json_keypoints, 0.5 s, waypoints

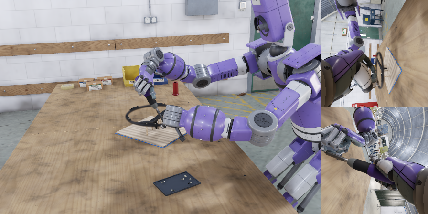R 714 32 284, 65 25 -72, -15 97 21, 0, tips 66 95 79, 21 40 86, 5 32 75, -11 25 58. L 596 39 160, 44 -68 -59, 73 65 -20, 0, tips 18 -36 106, 19 -54 108, 7 -45 62, -10 -43 56. Base. Camera 765 1236 646, -12 -94 -32, -99 14 -4
{"right": {"points": [636.1, 1.5, 370.2, 715.0, 22.5, 281.7, 712.1, 41.8, 285.9], "thumb": [65.9, 95.4, 78.8], "index": [21.0, 39.7, 86.4], "middle": [5.0, 31.9, 74.8], "ring": [-10.8, 25.4, 58.4]}, "left": {"points": [542.8, 120.2, 230.2, 603.4, 45.6, 157.6, 588.9, 32.5, 161.7], "thumb": [18.1, -36.1, 106.3], "index": [19.2, -53.7, 107.7], "middle": [6.9, -45.0, 62.2], "ring": [-10.4, -42.8, 56.0]}, "base": [0.0, 0.0, 0.000]}

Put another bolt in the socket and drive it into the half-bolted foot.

{"right": {"points": [635.8, 1.6, 371.3, 714.4, 22.4, 282.6, 711.5, 41.8, 286.8], "thumb": [64.0, 95.7, 79.8], "index": [21.4, 39.3, 79.6], "middle": [5.5, 34.4, 65.8], "ring": [-11.0, 29.8, 52.6]}, "left": {"points": [542.7, 120.2, 230.3, 604.8, 46.9, 157.4, 587.3, 31.2, 162.2], "thumb": [18.0, -32.4, 106.2], "index": [18.2, -60.7, 107.7], "middle": [6.7, -43.1, 73.8], "ring": [-10.3, -40.8, 65.6]}, "base": [0.2, 0.1, 0.000]}
